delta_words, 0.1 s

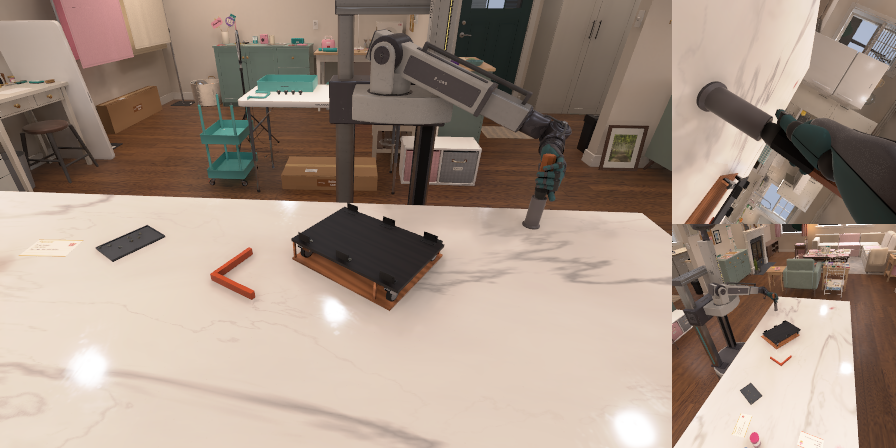R 537 432 937, -89 27 -36, 39 8 -92, 0, tips 64 96 80, 22 68 105, 5 66 109, -12 62 104, -32 71 95. Base. Camera 573, 0 52 86, 100 1 0

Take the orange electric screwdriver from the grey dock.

R away 1 tipaway 0t500499501i501505502m500488491r501489491l500501500 B500500500
